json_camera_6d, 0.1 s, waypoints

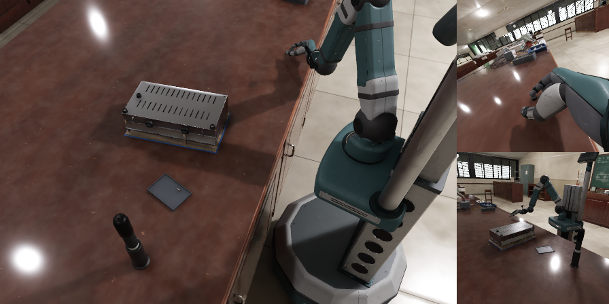R 254 -413 1505, -71 -10 70, 58 -65 49, 18, tips 15 24 124, 15 70 125, 7 43 74. Base. Camera 944, -1 -63 -78
{"arm": {"position": [0.254, -0.413, 1.505], "rotation": [-0.401, -0.754, -0.520, 0.579, -0.649, 0.494], "gripper": 0.018, "thumb": [0.015, 0.024, 0.124], "index": [0.015, 0.070, 0.125], "middle": [0.007, 0.043, 0.074]}, "base": [0.000, 0.000, 0.000]}

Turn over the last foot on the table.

{"arm": {"position": [0.272, -0.419, 1.515], "rotation": [-0.354, -0.774, -0.524, 0.620, -0.614, 0.488], "gripper": 0.018, "thumb": [0.015, 0.024, 0.124], "index": [0.015, 0.070, 0.125], "middle": [0.007, 0.043, 0.074]}, "base": [0.000, 0.000, 0.000]}
